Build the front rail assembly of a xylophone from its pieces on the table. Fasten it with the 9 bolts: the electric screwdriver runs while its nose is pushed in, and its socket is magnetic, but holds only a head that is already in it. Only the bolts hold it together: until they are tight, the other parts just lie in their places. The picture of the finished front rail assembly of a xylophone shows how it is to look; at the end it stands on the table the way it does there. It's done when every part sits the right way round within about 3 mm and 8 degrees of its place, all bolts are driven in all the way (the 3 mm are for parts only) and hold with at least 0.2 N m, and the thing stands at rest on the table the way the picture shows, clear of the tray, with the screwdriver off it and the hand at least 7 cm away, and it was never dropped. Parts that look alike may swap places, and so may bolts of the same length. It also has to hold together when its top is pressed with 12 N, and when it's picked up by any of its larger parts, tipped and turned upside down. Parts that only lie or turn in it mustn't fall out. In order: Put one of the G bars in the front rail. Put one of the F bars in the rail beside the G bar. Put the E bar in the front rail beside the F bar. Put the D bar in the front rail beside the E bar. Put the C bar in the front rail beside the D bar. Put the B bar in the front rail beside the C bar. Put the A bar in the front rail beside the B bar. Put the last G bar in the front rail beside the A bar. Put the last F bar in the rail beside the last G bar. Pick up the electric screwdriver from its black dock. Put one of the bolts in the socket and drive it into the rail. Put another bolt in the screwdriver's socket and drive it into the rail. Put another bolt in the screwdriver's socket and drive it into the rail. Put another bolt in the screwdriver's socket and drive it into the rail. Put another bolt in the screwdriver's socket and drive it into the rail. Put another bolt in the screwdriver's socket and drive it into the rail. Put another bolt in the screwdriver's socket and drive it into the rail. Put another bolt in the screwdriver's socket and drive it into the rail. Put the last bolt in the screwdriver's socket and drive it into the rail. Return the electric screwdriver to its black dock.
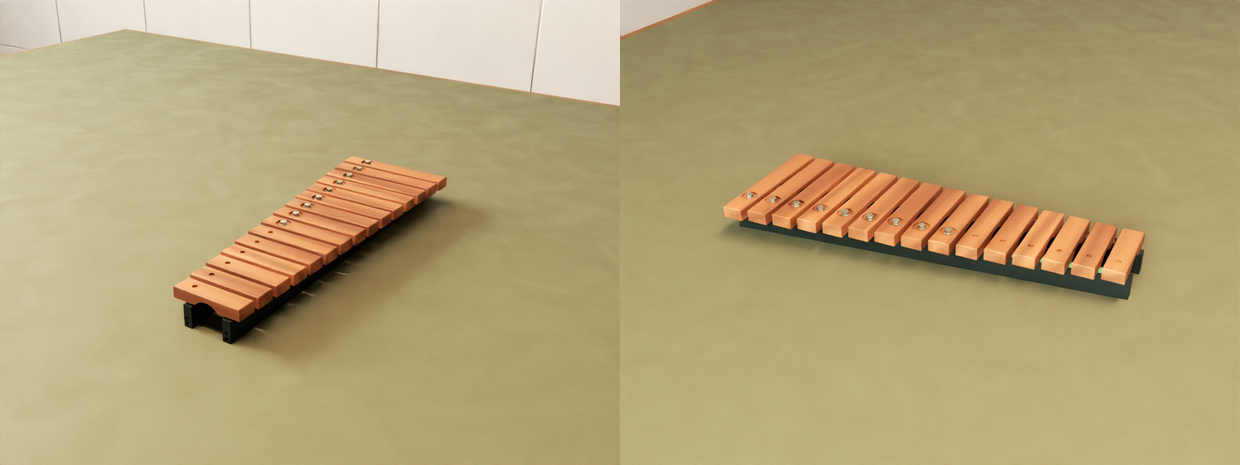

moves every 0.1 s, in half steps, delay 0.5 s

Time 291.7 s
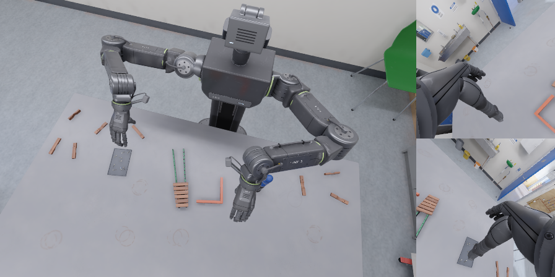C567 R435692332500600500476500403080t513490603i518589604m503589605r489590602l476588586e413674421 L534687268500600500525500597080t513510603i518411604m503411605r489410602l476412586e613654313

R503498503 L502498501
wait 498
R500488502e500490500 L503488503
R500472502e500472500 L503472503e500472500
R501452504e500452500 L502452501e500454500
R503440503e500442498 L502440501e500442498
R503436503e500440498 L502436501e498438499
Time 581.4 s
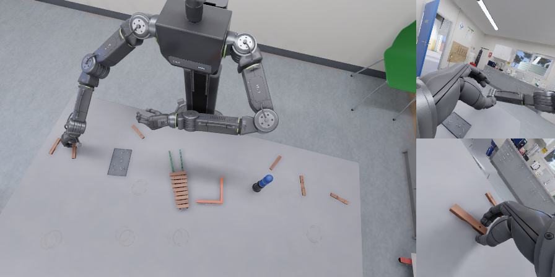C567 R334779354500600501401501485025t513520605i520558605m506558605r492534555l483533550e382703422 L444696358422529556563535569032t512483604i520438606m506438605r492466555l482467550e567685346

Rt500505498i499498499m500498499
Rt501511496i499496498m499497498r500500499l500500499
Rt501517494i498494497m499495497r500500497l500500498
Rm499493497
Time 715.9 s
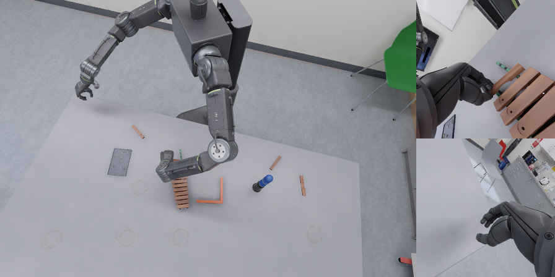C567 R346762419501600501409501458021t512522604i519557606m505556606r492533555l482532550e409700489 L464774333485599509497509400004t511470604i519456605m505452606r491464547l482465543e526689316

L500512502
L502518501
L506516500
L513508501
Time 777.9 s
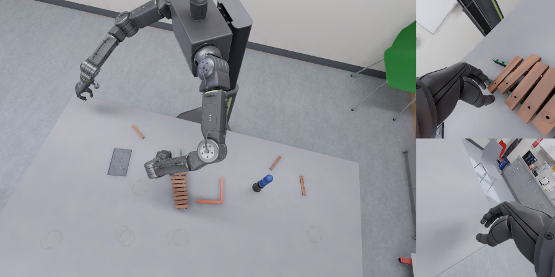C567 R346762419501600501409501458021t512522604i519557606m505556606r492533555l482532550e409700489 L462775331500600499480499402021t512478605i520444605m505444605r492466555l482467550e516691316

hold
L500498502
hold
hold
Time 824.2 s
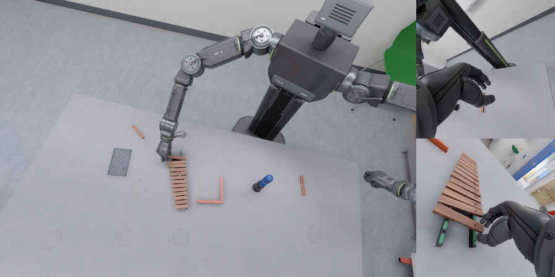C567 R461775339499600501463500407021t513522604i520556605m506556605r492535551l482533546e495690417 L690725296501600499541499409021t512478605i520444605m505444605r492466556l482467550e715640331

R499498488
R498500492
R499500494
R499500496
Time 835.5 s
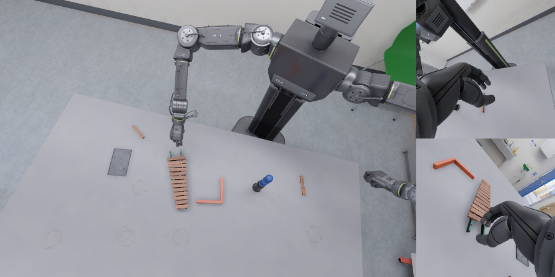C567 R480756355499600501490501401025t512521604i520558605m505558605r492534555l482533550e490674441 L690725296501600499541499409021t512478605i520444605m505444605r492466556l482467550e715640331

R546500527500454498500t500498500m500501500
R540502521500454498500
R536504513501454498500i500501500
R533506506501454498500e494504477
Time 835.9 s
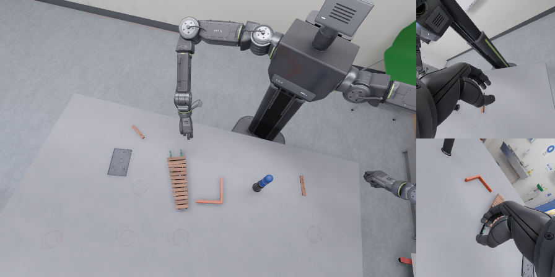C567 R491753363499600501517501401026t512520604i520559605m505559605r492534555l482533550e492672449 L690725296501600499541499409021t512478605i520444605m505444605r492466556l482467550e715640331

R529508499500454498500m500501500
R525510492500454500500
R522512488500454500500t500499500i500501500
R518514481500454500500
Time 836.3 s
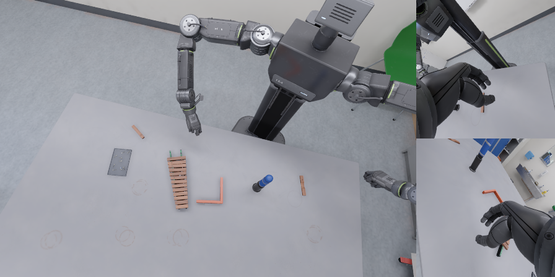C567 R499752368499600500543501410028t512519604i520560605m505560605r492534555l482533550e493671452 L690725296501600499541499409021t512478605i520444605m505444605r492466556l482467550e715640331

R515516478500456500500m500501500
R511518472500456500500
R509520471500456500500t500499500i500501500e495520431
R508522465500454500500
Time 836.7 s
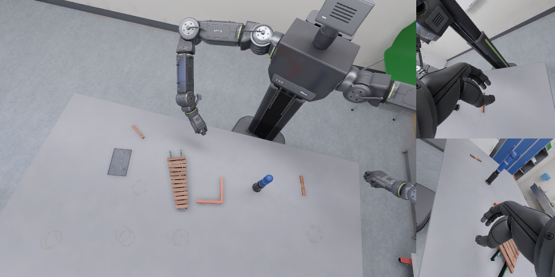C567 R504754368500600500566500425030t512518604i520561605m505561605r492534555l482533550e492673447 L690725296501600499541499409021t512478605i520444605m505444605r492466556l482467550e715640331

R505522464500454500500m500501500
R503520464500458500500
R503518470500466500500
R501512481500476500500
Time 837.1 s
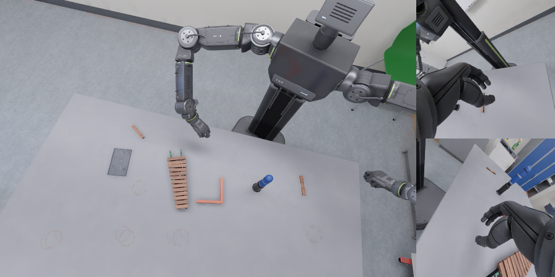C567 R507757364500600500584500446031t512517604i520561605m505562605r492534555l482533550e491676439 L690725296501600499541499409021t512478605i520444605m505444605r492466556l482467550e715640331

hold
hold
hold
hold
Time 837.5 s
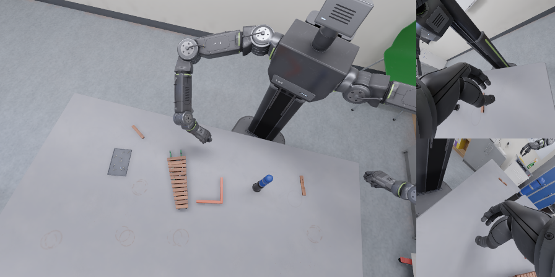C567 R508760358500600500595500470033t512517604i520562605m505563605r492534555l482533550e491680426 L690725296501600499541499409021t512478605i520444605m505444605r492466556l482467550e715640331

hold
hold
hold
hold
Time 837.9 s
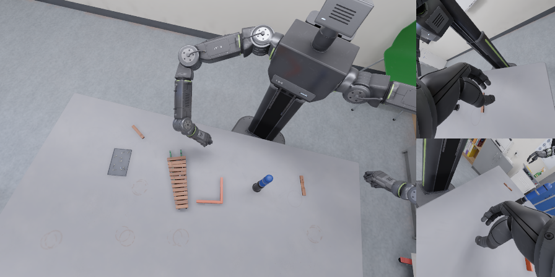C567 R508762355501600500598500481033t512517604i520562605m505563605r492534555l482533550e491682421 L690725296501600499541499409021t512478605i520444605m505444605r492466556l482467550e715640331

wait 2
B499498501
B498494504
B496489508
B495483512
B493477516
R499500502 B491471519
B489467523
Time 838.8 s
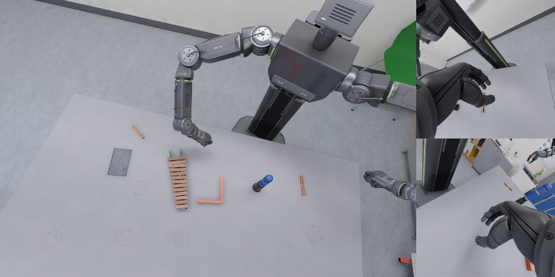C567 R508762355500600500598500481033t512517604i520562605m505563605r492534555l482533550e491682421 L690725296501600499541499409021t512478605i520444605m505444605r492466556l482467550e715640331

B488462526
B487457529
B486452533
B485448536
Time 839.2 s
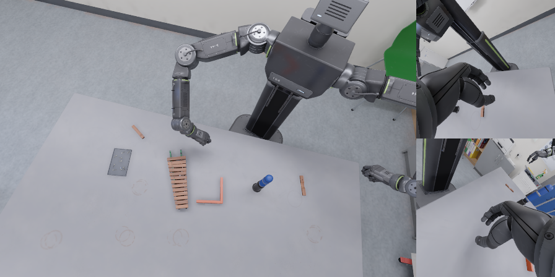C567 R506762357500600500599500484033t512517604i520562605m505563605r492534555l482533550e487682422 L690725304500600499544499410021t512478605i520444605m505444605r492466556l482467550e713640340

B483444538
B482441540
B482438543
B481435544
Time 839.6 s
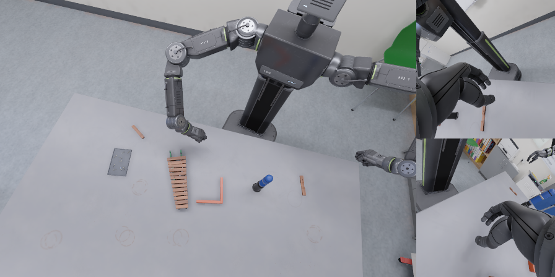C567 R500762361500600500600500491033t512517604i520562605m505563605r492534555l482533550e476682424 L687725322500600499551499414021t512478605i520444605m505444605r492466556l482467550e708640360

B481433546
B480431547
B480429548
B479428549
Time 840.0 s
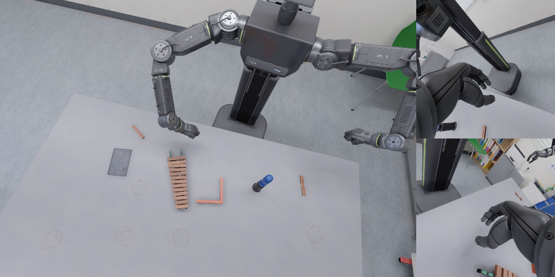C567 R490762366500600500600500503033t512517604i520562605m505563605r492534555l482533550e459682426 L680725348501600499560499420021t512478605i520444605m505444605r492466556l482467550e697640389

B479428550
B479427550
B480427549
B480429549
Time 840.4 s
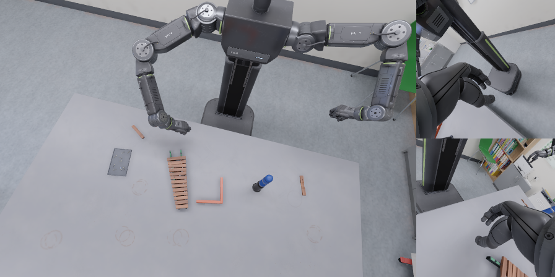C567 R477762371500600500599500516033t512517604i520562605m505563605r492534555l482533550e439682426 L668725379501600499570499429021t512478605i520444605m505444605r492466556l482467550e679640421

B480430548
B480432547
B481434545
B481436543
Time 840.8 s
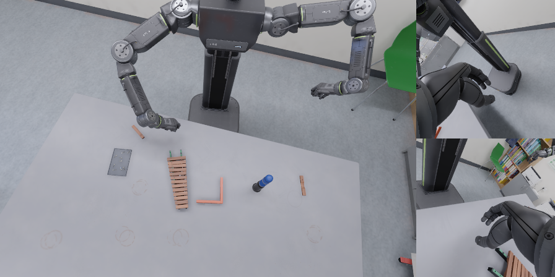C567 R464762374500600500595500531033t512517604i520562605m505563605r492534555l482533550e417682423 L651725410501600500580499440021t512478605i520444605m505444605r492466556l482467550e656640453

B482439542
B483442540
B484446537
B485450534
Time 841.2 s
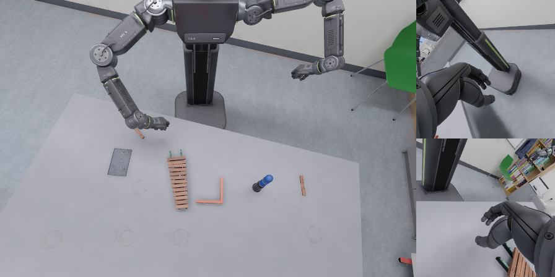C567 R449762375500600500590500544033t512517604i520562605m505563605r492534555l482533550e397682416 L630725438501600500588499452021t512478605i520444605m505444605r492466556l482467550e629640481

B486455531
R500498502 B487459528
B489464525
B491469521
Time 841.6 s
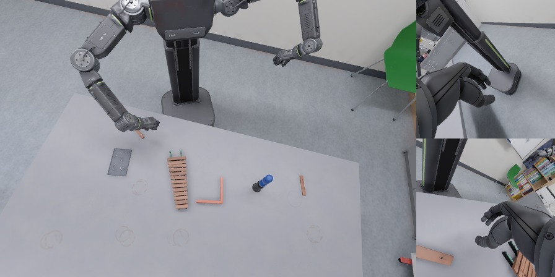C567 R439762374500600500584500554033t512517604i520562605m505563605r492534555l482533550e380682409 L611725457501600500593499462021t512478605i520444605m505444605r492466556l482467550e602640502

B492474518
B493479514
B495485510
B497491506
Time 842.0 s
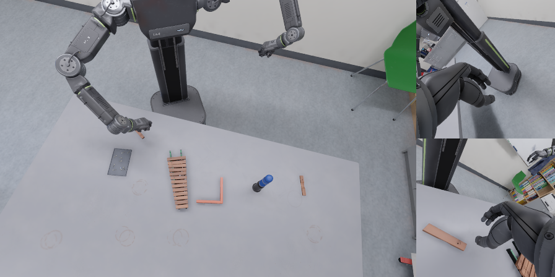C567 R429762372500600500579500562033t512517604i520562605m505563605r492534555l482533550e368682402 L592725472501600500596499472021t512478605i520444605m505444605r492466556l482467550e580640515

hold
hold
hold
hold
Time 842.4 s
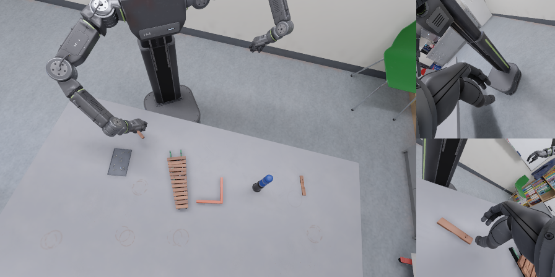C567 R423762371500600501574500567033t512517604i520562605m505563605r492534555l482533550e361682397 L579725480501600500598499478021t512478605i520444605m505444605r492466556l482467550e566640522

hold
hold
hold
hold
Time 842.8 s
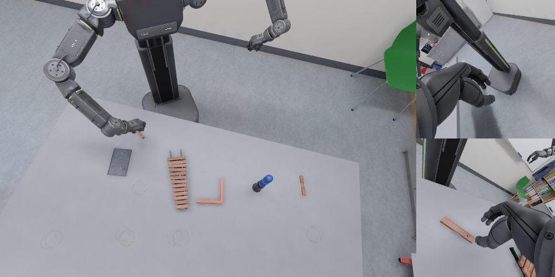C567 R421762370500600500574500567033t512517604i520562605m505563605r492534555l482533550e359682396 L577725482501600500598499479021t512478605i520444605m505444605r492466556l482467550e564640523

hold
hold
hold
hold
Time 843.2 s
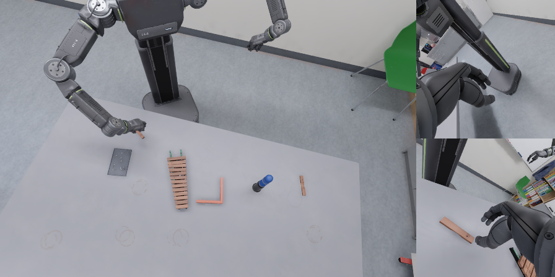C567 R422762371500600500574500567033t512517604i520562605m505563605r492534555l482533550e359682396 L577725482501600500598499479021t512478605i520444605m505444605r492466556l482467550e564640523

hold
hold
hold
hold
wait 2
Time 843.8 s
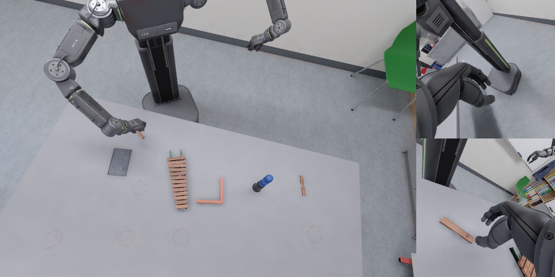C567 R422762371500600500574500567033t512517604i520562605m505563605r492534555l482533550e359682396 L577725482501600500598499479021t512478605i520444605m505444605r492466556l482467550e564640523

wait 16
R498508500
R500522498
R501542496
R502556491
R500562492
R500560494
R500552498
R499542502
R497528503
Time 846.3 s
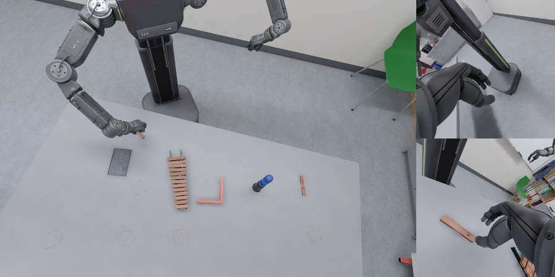C567 R422765370500600501574500567033t512517604i520562605m505563605r492534555l482533550e361684396 L577725482501600500598499479021t512478605i520444605m505444605r492466556l482467550e564640523

R499514502
hold
hold
hold
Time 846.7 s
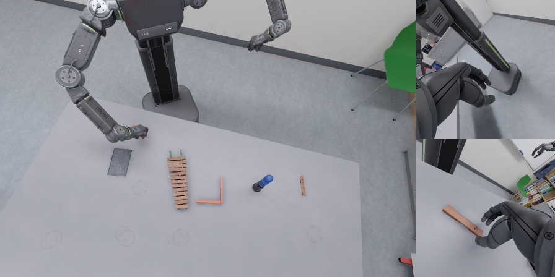C567 R422776369500600501574499567033t512517604i520562605m505563605r492534555l482533550e366691395 L577725482501600500598499479021t512478605i520444605m505444605r492466556l482467550e564640523

hold
hold
hold
hold
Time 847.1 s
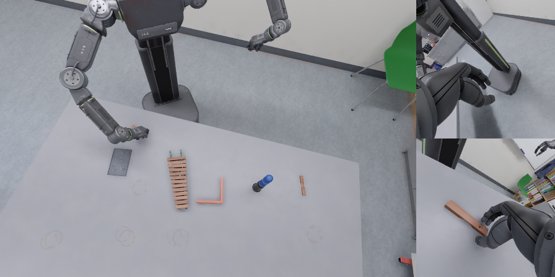C567 R422780369500600501574500567033t512517604i520562605m505563605r492534555l482533550e368693396 L577725482501600500598499479021t512478605i520444605m505444605r492466556l482467550e564640523

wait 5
R498500500
R496502501t501503500i500496500m500496500
Rt501504500i500495500m500495500
Ri500495500
Rt500504500i500495500m500495500
Ri500495500m500495500
Rt500503500i500495500m500495500
Rt500504500i500495500m500495500
Ri499494500m500495500
Rt500504500i499494500m500495500
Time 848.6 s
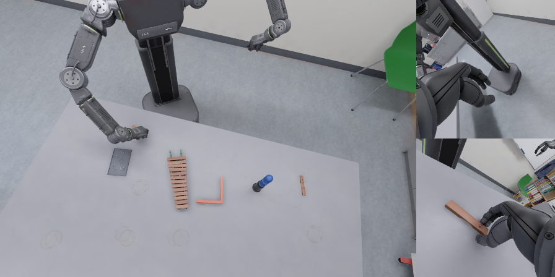C567 R422780369500600500574500567026t513520604i520557605m505559605r492534555l482533550e368693396 L577725482501600500598499479021t512478605i520444605m505444605r492466556l482467550e564640523

Rt500504500i499493500m500495500
R498500500t500499500i500492499m500495500
Rt500504499i499496498m500498499
R496500499t501510497i499495497m500497497r500500499l501500499
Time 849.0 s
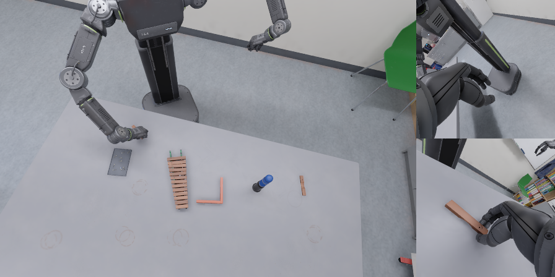C567 R422780369500600500574500567019t513521604i520553606m505554605r492534555l482533550e368693396 L577725482501600500598499479021t512478605i520444605m505444605r492466556l482467550e564640523

Rt502517495i498495497m500496497r500500497l501500498
hold
Ri499493498m499494498l501500498
Rr500500498l500500498
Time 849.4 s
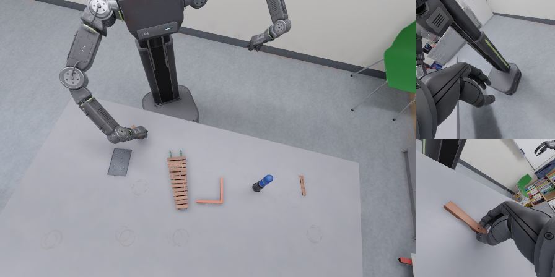C567 R422779369500600501574500567014t512522605i521548606m505549606r492534555l482533550e368693396 L577725482501600500598499479021t512478605i520444605m505444605r492466556l482467550e564640523

Rr500500498
Ri498492497r500500498l500500498
Rr500500498l500500498
Rm500494497r500500498
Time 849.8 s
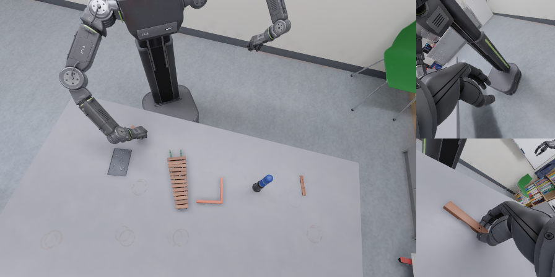C567 R422779369500600500574500567012t512525604i520549605m506549605r492534553l483533548e368693396 L577725482501600500598499479021t512478605i520444605m505444605r492466556l482467550e564640523

Rr500500498l500501498
Rr500501498
hold
Rl500501499
Rr499501499
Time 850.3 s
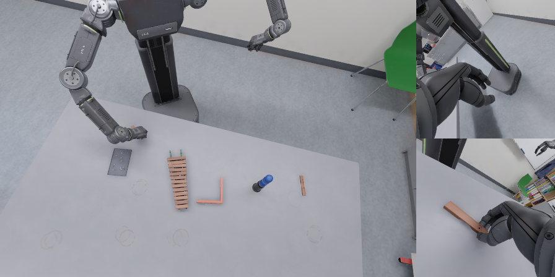C567 R422779369500600500574500567011t512525604i520549606m505549605r492534550l482533546e368693396 L577725482501600500598499479021t512478605i520444605m505444605r492466556l482467550e564640523

hold
Rr499501499
Rr500501499
hold
Rr500501500
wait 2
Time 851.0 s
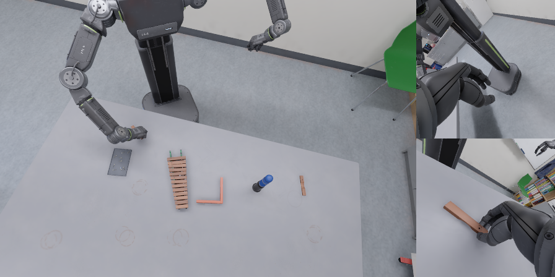C567 R422779369500600500574500567011t512525604i520549606m505549605r491536547l482535543e368693396 L577725482501600500598499479021t512478605i520444605m505444605r492466556l482467550e564640523

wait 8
R499498502
R498482500e497486495
R500460500
R501432498500504500500
R505412495500510500500
R510394491500520500500
R515382488500530500500i499493498e459440502
R519374487502538500500
R521372486501542498500
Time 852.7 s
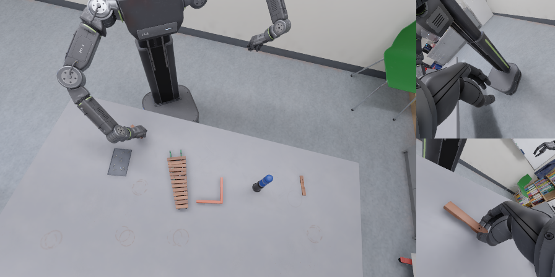C567 R422776369500600500574500567011t512525604i520549606m505549605r492536547l482535543e366691395 L577725482501600500598499479021t512478605i520444605m505444605r492466556l482467550e564640523

R522374488501544498500
R524376488500546500500e470444512
R524382488500546500500
R521388486500546500500
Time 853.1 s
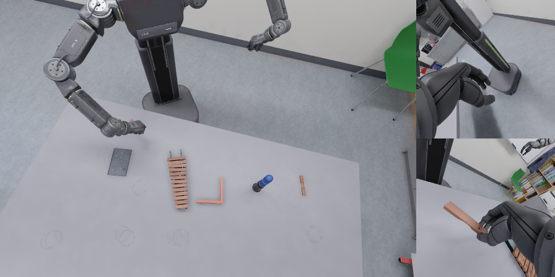C567 R424760367500600500580501560011t512525604i520549606m505549605r492536547l482535543e359682396 L577725482501600500598499479021t512478605i520444605m505444605r492466556l482467550e564640523

R519398485501546498500
R520402482501546498500
R520412482501546498500
R523420484500546500500e500462500
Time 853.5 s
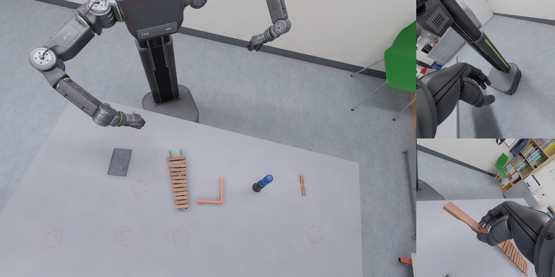C567 R428738365500600500593501537011t513525604i520549606m505549605r492536547l482535543e352672398 L577725482501600500598499479021t512478605i520444605m505444605r492466556l482467550e564640523

R523432486500546500500
R524440488500546500500
R524454488500544500500
R523462486500544498500
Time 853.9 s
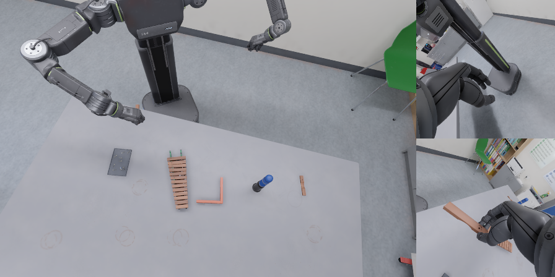C567 R432718361500600500600500507011t513525604i520549606m505549605r492536547l482535543e349665399 L577725482501600500598499479021t512478605i520444605m505444605r492466556l482467550e564640523

R523476484500546498500
R523486486500546498500e518482489
R523500486500546500500
R523510486498546500500
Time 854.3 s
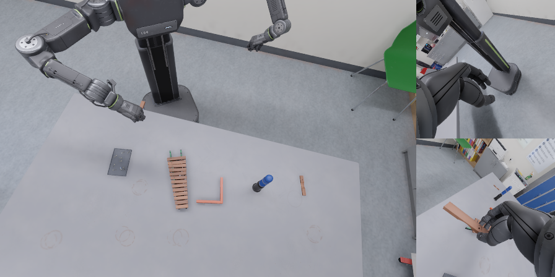C567 R436707359499600500598501479011t513525604i520549606m505549605r492536547l482535543e349659399 L577725482501600500598499479021t512478605i520444605m505444605r492466556l482467550e564639523

R523522486498546500500
R521534486498546500500
R521548486500546500500
R521558484500546500500
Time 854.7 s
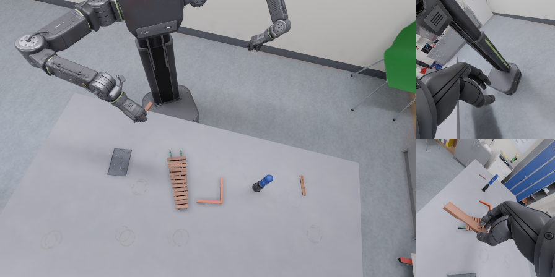C567 R441703356500600500589501454011t513525604i520549606m505549605r492536547l482535543e352656398 L577725482501600500598499479021t512478605i520444605m505444605r492466556l482467550e564639523

R521570484500546500500e547520474
R521578484498546500500
R521588484498546500500
R521598486498546500500i498492497
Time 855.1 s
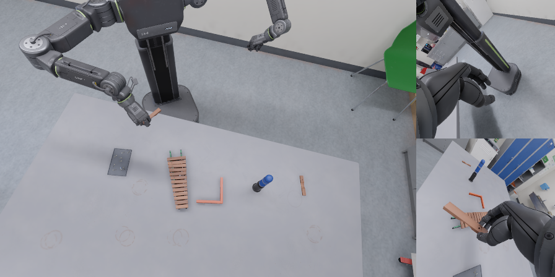C567 R445707353499600500573501431011t513525604i520549606m505549605r492536547l482535543e357655395 L577725482501600500598499479021t512478605i520444605m505444605r492466556l482467550e564639523

R521606486498548499500e566554477
R522612488498548499500
R522618488498546500500
R522622490500546500500
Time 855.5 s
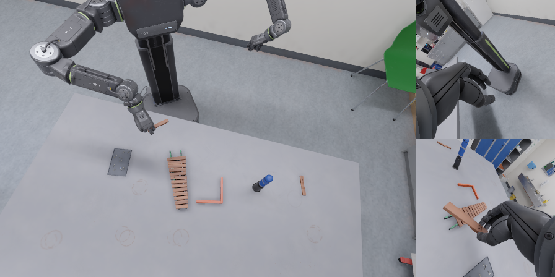C567 R449719350498600501551501414011t513525604i520549606m505549605r492536547l482535543e364658390 L577725482501600500598499479021t512478605i520444605m505444605r492466556l482467550e564639523

R520626489500544500500e586578498
R519626487500544500500i499493497
R515610488498538500500
R513590493498530500500
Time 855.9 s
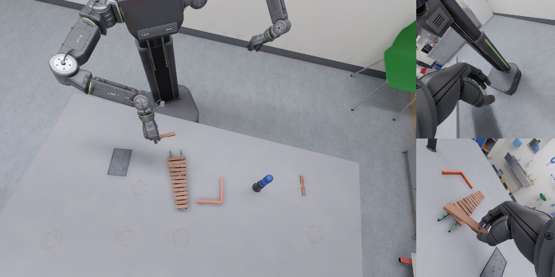C567 R453737347499600500525501403011t513525604i520549606m505549605r492536547l482535543e375667386 L577725482501600500598499479021t512478605i520444605m505444605r492466556l482467550e564640523

R505558497498518500500
hold
hold
hold
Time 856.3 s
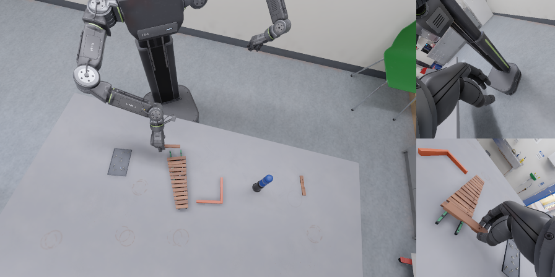C567 R457756345499600501502501400011t513525604i520549606m505549605r492536547l482535543e389680386 L577725482501600500598499479021t512478605i520444605m505444605r492466556l482467550e564640523

hold
hold
hold
hold
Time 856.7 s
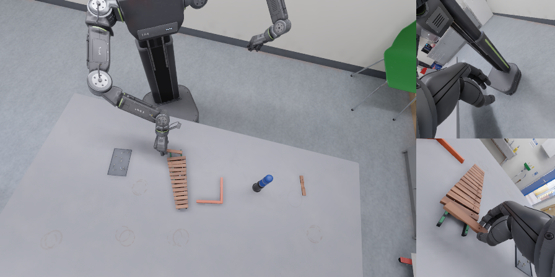C567 R459768343498600500489500401011t513525604i520549605m505549605r492536547l482535543e397689388 L577725482501600500598499479021t512478605i520444605m505444605r492466556l482467550e564640523

hold
hold
hold
hold
hold
Ri499493498
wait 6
